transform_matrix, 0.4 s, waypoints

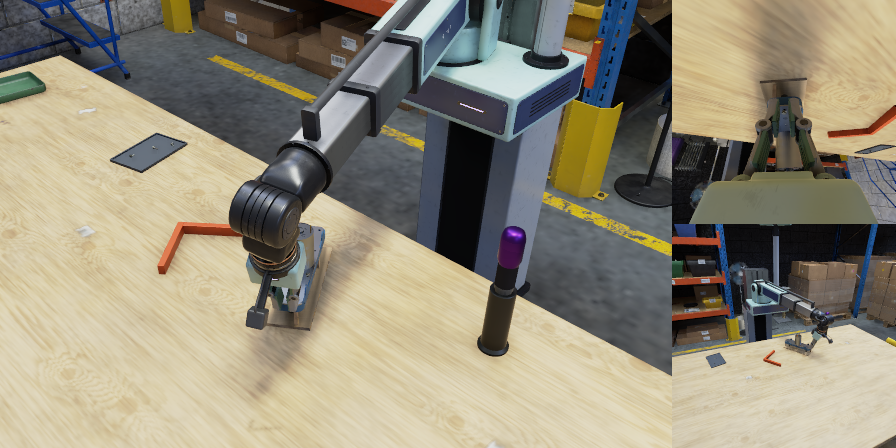R 666 162 65, -29 -21 -94, 54 -84 2, 11. Base. Camera 1170 742 753, -59 -56 -58, -69 73 0
matrix: 0.792 0.539 -0.286 0.666 0.499 -0.842 -0.207 0.162 -0.352 0.021 -0.936 0.065; gripper: 0.011
base: 0.000 0.000 0.000

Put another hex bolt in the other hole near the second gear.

matrix: 0.791 0.543 -0.282 0.668 0.503 -0.839 -0.206 0.163 -0.348 0.021 -0.937 0.076
